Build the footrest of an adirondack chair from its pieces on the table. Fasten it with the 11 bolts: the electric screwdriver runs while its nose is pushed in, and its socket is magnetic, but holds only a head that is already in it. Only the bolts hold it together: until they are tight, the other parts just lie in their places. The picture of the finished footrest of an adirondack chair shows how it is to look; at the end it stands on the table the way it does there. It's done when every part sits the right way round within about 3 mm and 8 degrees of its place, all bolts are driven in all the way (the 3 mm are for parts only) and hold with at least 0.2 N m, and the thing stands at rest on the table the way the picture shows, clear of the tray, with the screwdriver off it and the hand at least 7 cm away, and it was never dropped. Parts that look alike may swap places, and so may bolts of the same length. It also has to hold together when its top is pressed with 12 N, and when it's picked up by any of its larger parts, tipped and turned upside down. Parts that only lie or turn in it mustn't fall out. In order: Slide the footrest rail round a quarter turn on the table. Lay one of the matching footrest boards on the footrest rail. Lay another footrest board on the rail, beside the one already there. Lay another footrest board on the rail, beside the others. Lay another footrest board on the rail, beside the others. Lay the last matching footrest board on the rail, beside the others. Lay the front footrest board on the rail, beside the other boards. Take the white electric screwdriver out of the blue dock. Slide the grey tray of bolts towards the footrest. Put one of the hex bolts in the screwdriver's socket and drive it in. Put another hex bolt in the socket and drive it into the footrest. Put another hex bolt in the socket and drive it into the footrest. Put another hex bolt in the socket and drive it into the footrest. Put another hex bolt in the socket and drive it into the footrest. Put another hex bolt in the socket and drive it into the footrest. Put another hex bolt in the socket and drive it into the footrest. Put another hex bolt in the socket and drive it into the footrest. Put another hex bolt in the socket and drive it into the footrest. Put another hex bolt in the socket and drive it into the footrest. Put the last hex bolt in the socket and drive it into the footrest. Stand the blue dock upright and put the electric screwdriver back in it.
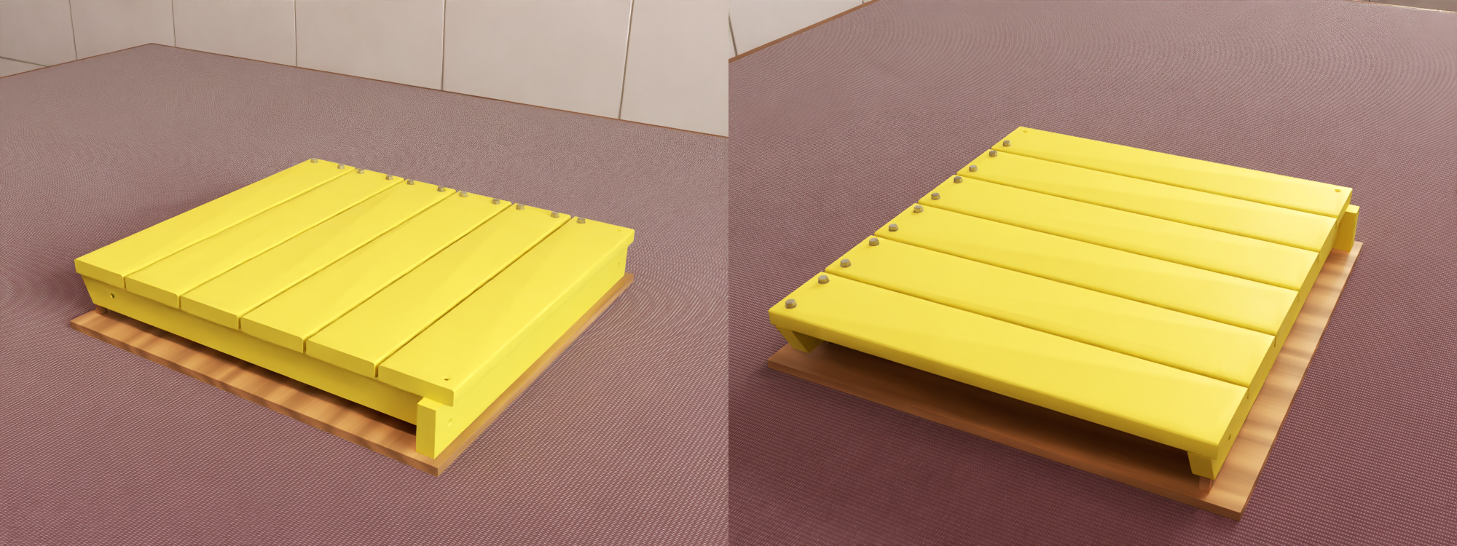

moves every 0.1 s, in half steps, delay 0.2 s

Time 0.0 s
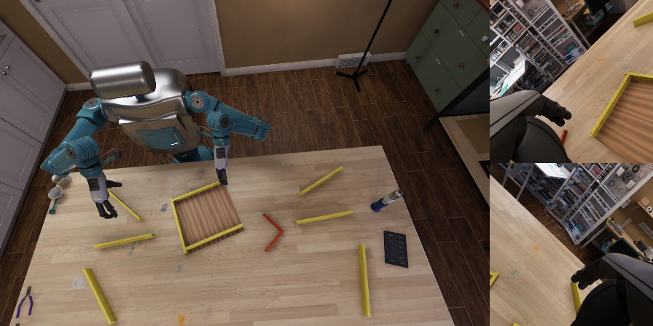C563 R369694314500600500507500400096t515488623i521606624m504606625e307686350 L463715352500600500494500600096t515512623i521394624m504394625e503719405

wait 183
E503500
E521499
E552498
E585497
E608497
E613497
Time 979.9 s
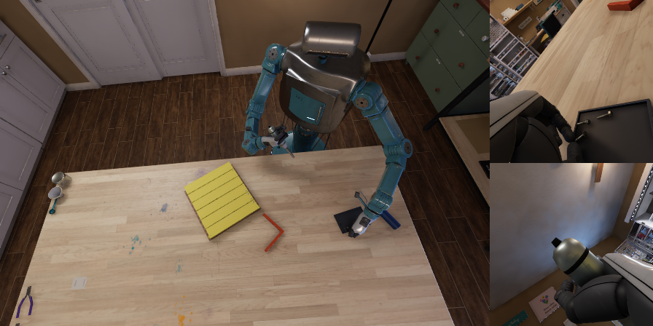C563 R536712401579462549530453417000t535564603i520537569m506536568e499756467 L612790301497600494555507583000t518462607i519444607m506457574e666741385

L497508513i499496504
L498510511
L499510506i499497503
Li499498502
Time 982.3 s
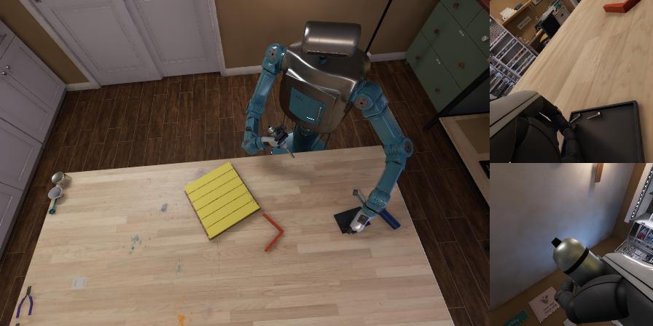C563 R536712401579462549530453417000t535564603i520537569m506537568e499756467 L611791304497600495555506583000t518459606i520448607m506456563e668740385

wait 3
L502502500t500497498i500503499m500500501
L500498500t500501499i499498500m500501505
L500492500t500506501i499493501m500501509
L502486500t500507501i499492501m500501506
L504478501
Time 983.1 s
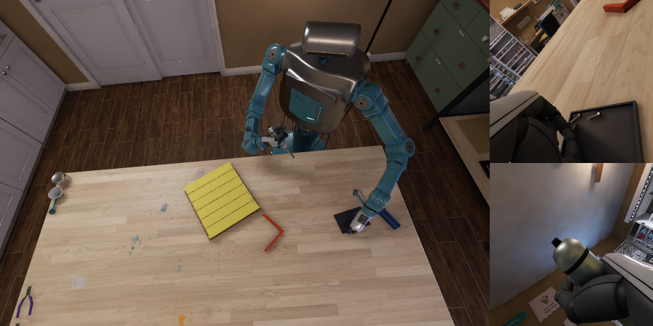C563 R536713401579462549530453417000t535564603i520537569m506537568e499756467 L611790304497600495555506583000t517461606i519446607m506456568e668740385

L507472503t500503500m500500502
L513466503
L519460504m500500502
Rm500509489 L530458506m500500502
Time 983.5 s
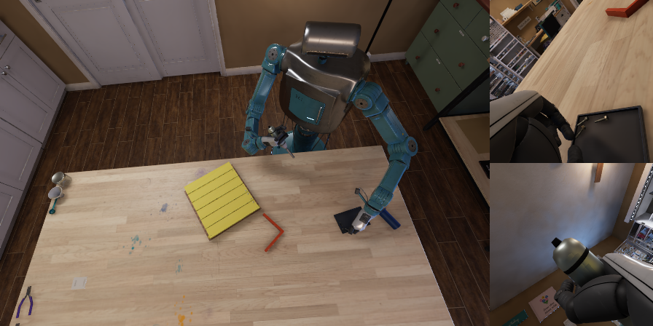C563 R536712401579462549530453417000t535564603i520537569m506537568e499756467 L613785304497600495555506583003t517466607i518440608m506457572e670737385

L543456509m500500502
L551458510
L553458511
L551458510
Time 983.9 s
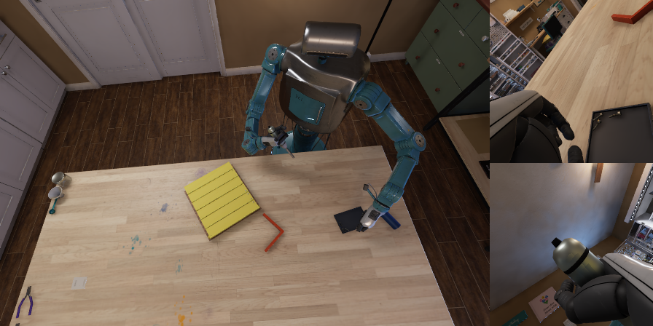C563 R536712401579462549530453417000t535564603i520537569m505536568e499756467 L622774306497600495555506583003t517467607i518440608m506457574e677731388

L549458510
L545462509
L539468508
L529476504
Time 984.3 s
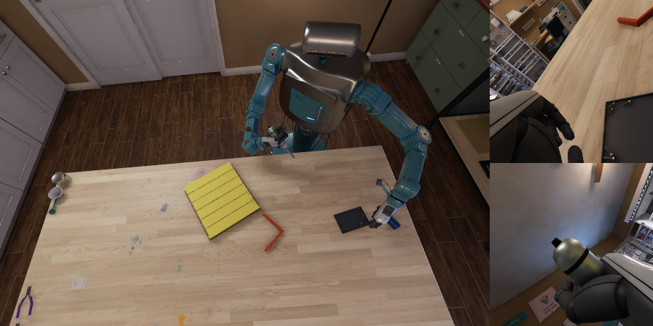C563 R536712401579462549530454417000t535564603i520537569m505536568e499756467 L631767308497600495555506583003t517467607i518440608m506457574e681729392

L521484502
L513490501
hold
hold
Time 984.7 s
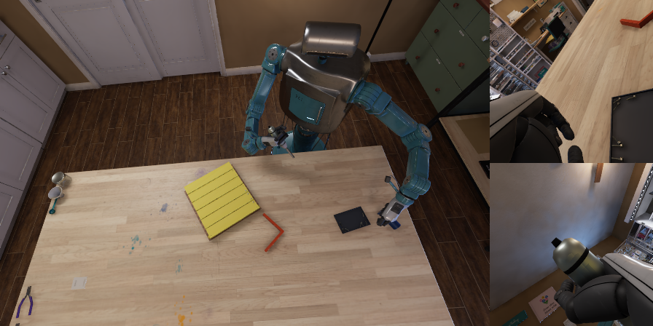C563 R536713401579462549530454417000t535564603i520537569m505536568e499756467 L636763309497600495555506583003t517467607i518440608m506457574e683729394

hold
hold
hold
hold
hold
hold
hold
hold
hold
hold
hold
hold
Ri502508489
hold
hold
hold
Ri501508489
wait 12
Ri501508489
hold
hold
hold
hold
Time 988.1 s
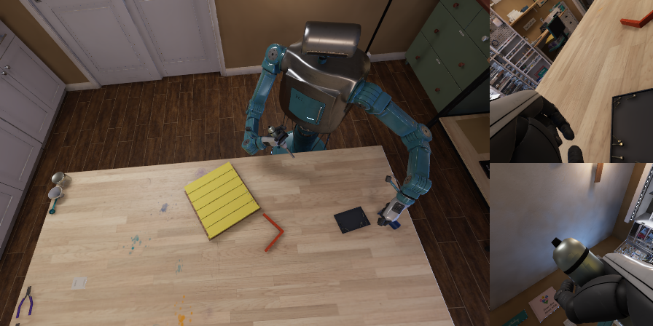C563 R536713401579462549530453417000t535564603i520537569m505536568e499756467 L636763309497600495555506583003t517467607i518440608m506457574e683729394

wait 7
Rm499510490
hold
hold
hold
Rm500510489
hold
Rm501510489
L500500498
L491506498
L478516494e487510488
L463526489502500502500e478516482
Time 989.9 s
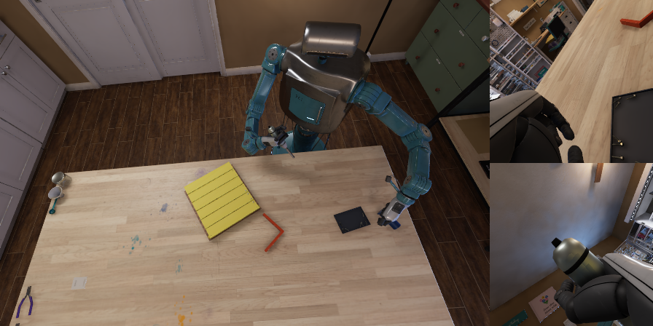C563 R536712401579462549530453417000t535564603i520537569m506537568e499756467 L636763309497600495555506583003t517467607i518440608m506457574e682729394

L450534484e472518473
L437534482502502502500e469516468
L431534482
L433528483498504500500
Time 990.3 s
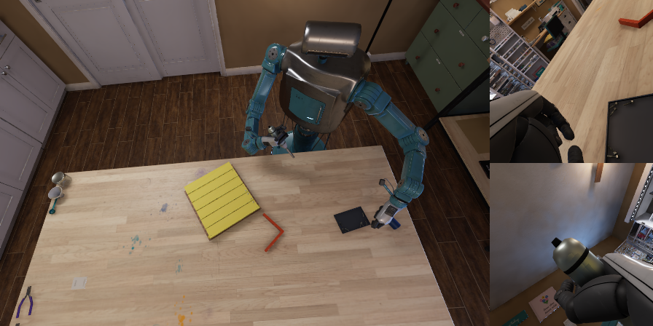C563 R536713401579462549530453417000t535564603i520537569m506537568e499756467 L627769306497600497555505583003t517467607i518440608m506457574e677732388

L442522486
L452516487498504500500
L468510492498502500500
L485504497
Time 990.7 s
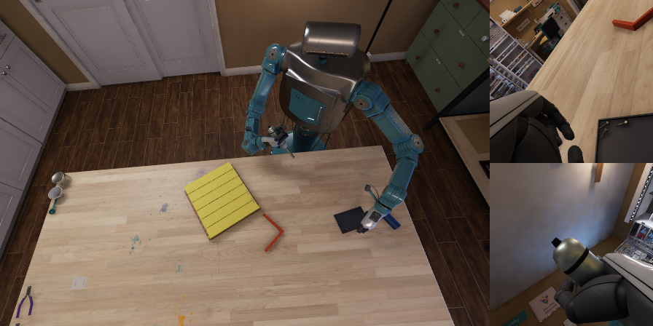C563 R536712401579462549530453417000t535564603i520537569m506537568e499756467 L614774303497600496557505582003t517466607i518440608m506457574e670734382

hold
hold
hold
hold
hold
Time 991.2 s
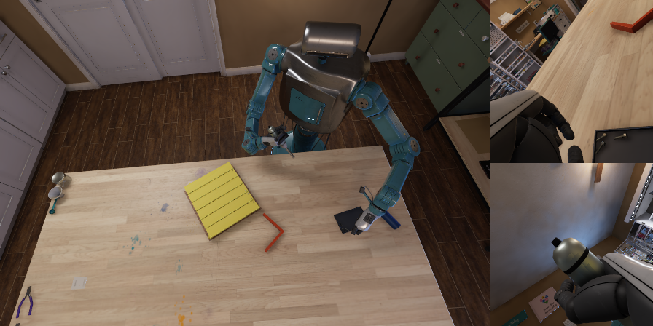C563 R536713401579462549530453417000t535564603i520537569m505536568e499756467 L611775302496600496557506582003t517466607i518440608m506457574e669735381

hold
hold
hold
hold
Rm500509489
hold
hold
hold
hold
hold
hold
hold
hold
hold
hold
hold
hold
hold
hold
hold
hold
hold
hold
hold
hold
hold
hold
hold
hold
hold
hold
hold
hold
hold
hold
hold
hold
Rm500510489
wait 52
Rm500510490
hold
hold
hold
hold
hold
hold
hold
hold
hold
Rm500510489
hold
hold
hold
hold
hold
hold
hold
hold
hold
hold
Rm501509489
hold
hold
hold
hold
hold
hold
Rm500510489
hold
hold
hold
hold
hold
Rm499510489
hold
hold
hold
hold
hold
Rm501510489
hold
hold
hold
hold
hold
hold
hold
hold
hold
hold
hold
hold
hold
Rm500510489
hold
hold
hold
hold
hold
hold
hold
hold
hold
hold
hold
Rm499510489
hold
hold
hold
hold
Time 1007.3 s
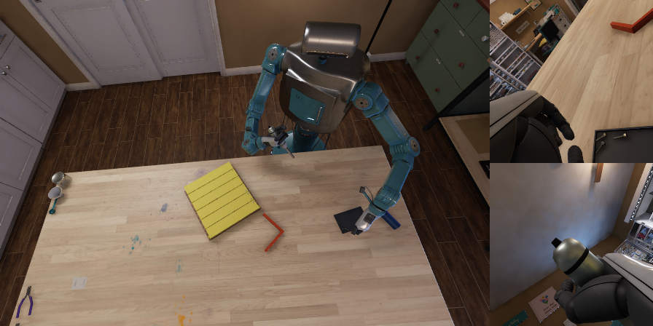C563 R536713401579462549530453417000t535564603i520537569m506536568e499756467 L611775302496600496557506582003t517466607i518440608m506457574e669735381

Rm501510489
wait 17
L500500500500502498500
L498502502502506498500
Rm500510489 L493504506504516497500
L489506508505528497500
L486508511505540497500
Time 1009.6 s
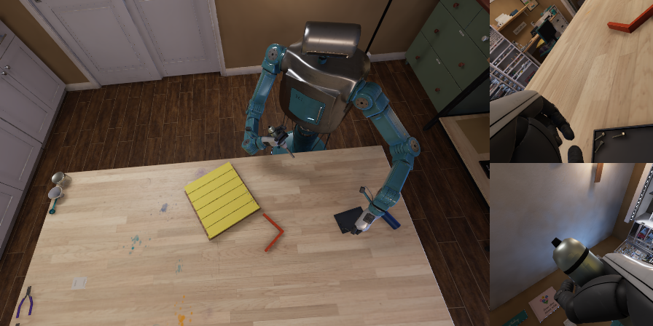C563 R536712401579462549530453417000t535564603i520537569m506536568e499756467 L610776303498600497562504578003t517466607i518440608m506457574e669734381

L482504510502546500500
L480498510500548502500
L479494508499546504500e484492483
L483492506497538505500
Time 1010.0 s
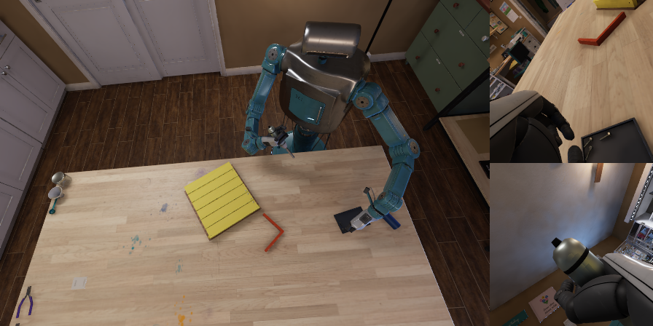C563 R536713401579462549530453417000t535564603i520537569m505536568e499756467 L607777305498600500583502556003t517466607i518440608m506457574e666733377

L490492502495524505500
L494496501496512503500
hold
hold
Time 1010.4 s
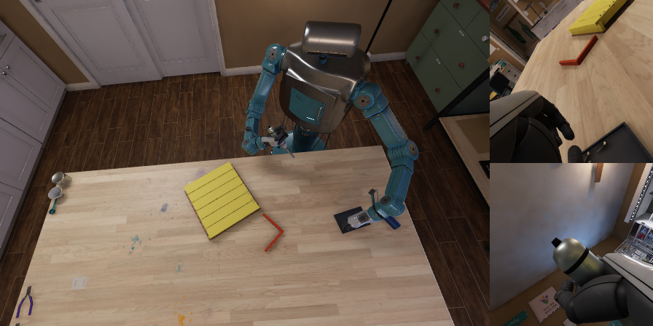C563 R536713401579462549530453417000t535564603i520537569m505536568e499756467 L604775305495600497592506538003t517466607i518440608m506457574e664732375

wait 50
Rm499510490
hold
hold
hold
hold
Rm500510489
hold
Rm501510489
hold
hold
L498504500
L496510501
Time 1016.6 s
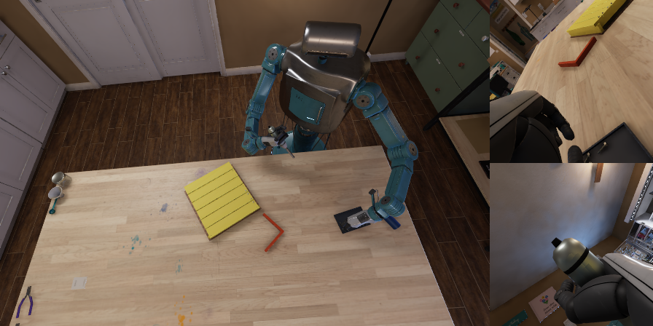C563 R536713401579462549530453417000t535564603i520537569m506537568e499756467 L604775305495600497592505538003t517466607i518440608m506457574e664732375

L495520503
L491530504
L491538506
L491540506500500502500
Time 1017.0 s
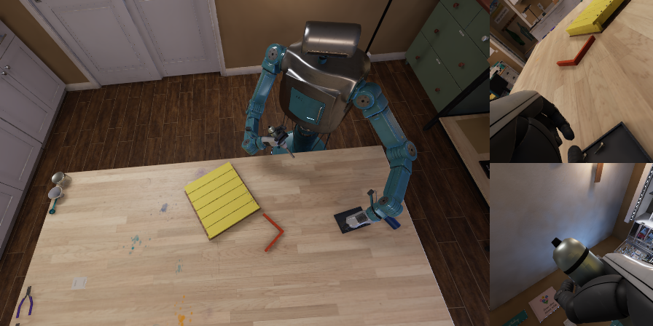C563 R536712401579462549530453417000t535564603i520537569m506537568e499756467 L603779306495600498592505538003t517466607i518440608m506457574e663734376

L495536505
L498526500
L498516500
L498510502
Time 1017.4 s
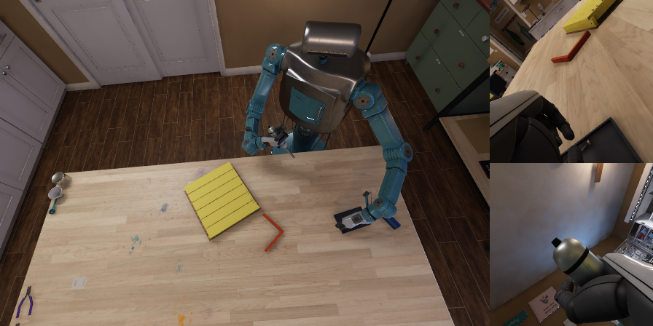C563 R536713401579462549530453417000t535564603i520537569m506537568e499756467 L601786307494600498592506538003t517466607i518440608m506457574e661737377

hold
Rm500509489
hold
hold
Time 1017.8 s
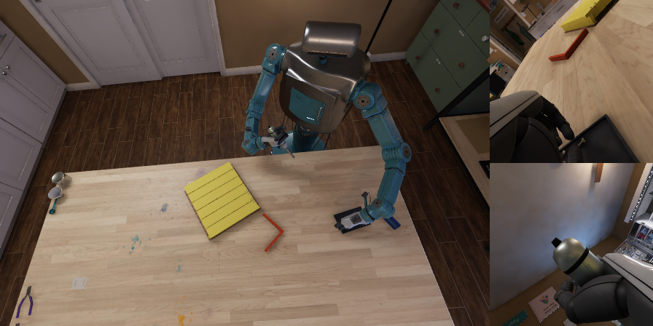C563 R536713401579462549530453417000t535564603i520537569m505536568e499756467 L601788307494600498592506538003t517466607i518440608m506457574e661738377

hold
hold
Ri502508489
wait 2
L500502500
Ri501508489 L500506500
L500508500
L500510500
L500512500500500498500
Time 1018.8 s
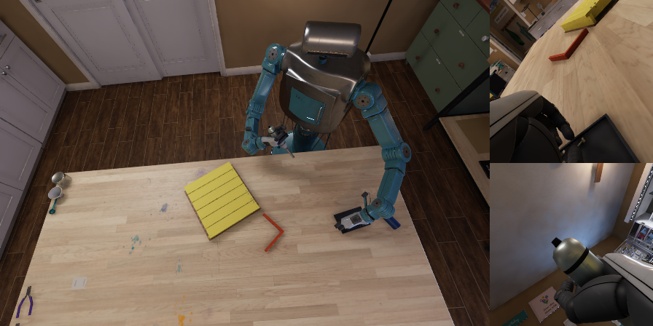C563 R536713401579462549530453417000t535564603i520537569m505536568e499756467 L601789307494600498592506538003t517466607i518440608m506457574e660738377

L500512500
L500512500
L502516500
L502520502i499499501
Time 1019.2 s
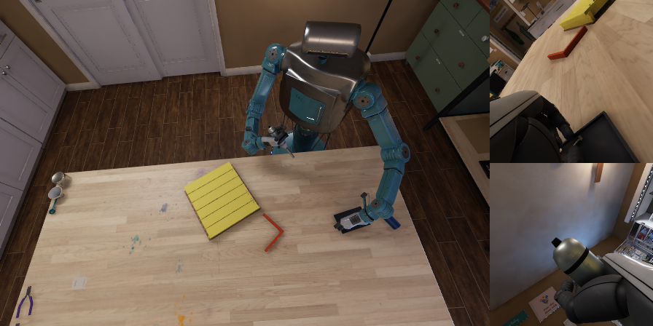C563 R536712401579462549530453417000t535564603i520537569m505536568e499756467 L601790307495600497592506538003t517466607i519441607m506457574e660739377

L502500502i499498502
hold
Li499498503
L500502502500500500500i499498502
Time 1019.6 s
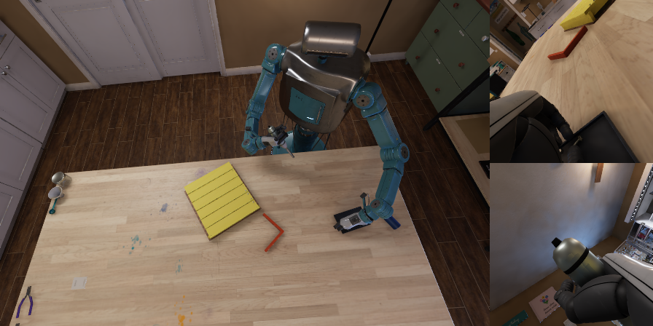C563 R536713401579462549530453417000t535564603i520537569m505536568e499756467 L601790307495600497592506538003t517466607i518440607m506457574e660739377

Li499498502
Ri501508489 L500504500
hold
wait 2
Lt500499500i499500502
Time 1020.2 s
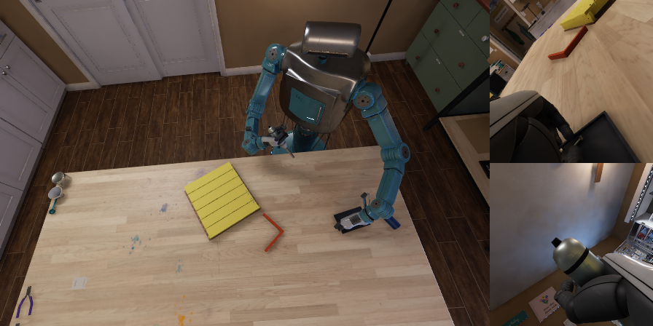C563 R536712401579462549530453417000t535564603i520537569m505536568e499756467 L601790307495600497592506538002t518466606i518441608m506457574e660739377

L500504502t500499499i500501500
L500506502t501496498i501503498m500500498
L502508502t501495498i501505498m500500497
Li500504499m500500497
Li500502500m500500497
L500506502t500498500i500501500m500500497
Li500502500m500500497
